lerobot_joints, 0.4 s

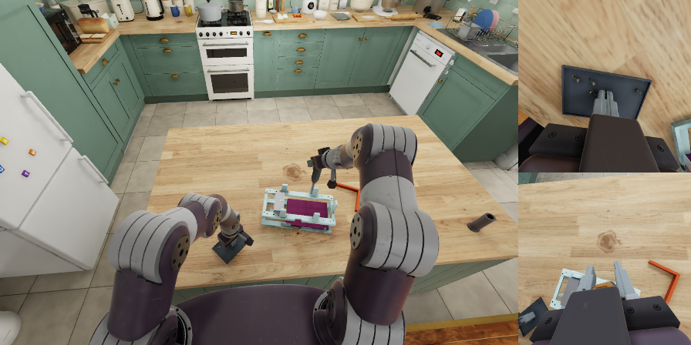R joints 17 31 37 77 -86 -18 63, 610 -286 273, 62 12 -77, 19 -98 0, 35. L joints -20 48 73 40 -12 18 73, 415 76 16, 5 5 -100, 67 -74 -1, 2. Torso joints 822. Base. Camera 21 -8 934, 64 -6 -76, -9 -100 0
{"right_j1.pos": 16.9, "right_j2.pos": 31.1, "right_j3.pos": 36.8, "right_j4.pos": 77.1, "right_j5.pos": -86.0, "right_j6.pos": -17.5, "right_j7.pos": 63.2, "right_grip.pos": 38, "left_j1.pos": -20.0, "left_j2.pos": 47.7, "left_j3.pos": 72.6, "left_j4.pos": 39.6, "left_j5.pos": -11.8, "left_j6.pos": 18.3, "left_j7.pos": 73.4, "left_grip.pos": 2, "t1.pos": 822.1, "forward.pos": 0.0, "left.pos": 0.0, "turn_left.pos": 0.0}

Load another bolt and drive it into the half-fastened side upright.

{"right_j1.pos": 16.8, "right_j2.pos": 31.1, "right_j3.pos": 37.3, "right_j4.pos": 76.9, "right_j5.pos": -85.5, "right_j6.pos": -17.4, "right_j7.pos": 62.7, "right_grip.pos": 27, "left_j1.pos": -20.0, "left_j2.pos": 47.7, "left_j3.pos": 72.6, "left_j4.pos": 39.6, "left_j5.pos": -11.9, "left_j6.pos": 18.3, "left_j7.pos": 73.4, "left_grip.pos": 0, "t1.pos": 822.2, "forward.pos": 0.0, "left.pos": 0.2, "turn_left.pos": 0.0}
